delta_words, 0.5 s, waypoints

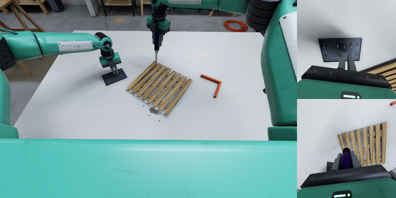R 48 392 601, 1 100 0, 76 0 -65, 29. L -213 557 542, 6 100 0, 95 -6 32, 7. Base. Camera 600, 0 86 52, 100 0 0

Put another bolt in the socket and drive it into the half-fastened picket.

R left 1 up 1 ccw 1 close 29 L left 10 down 2 away 2 ccw 7 tipleft 4 open 1 B500500501
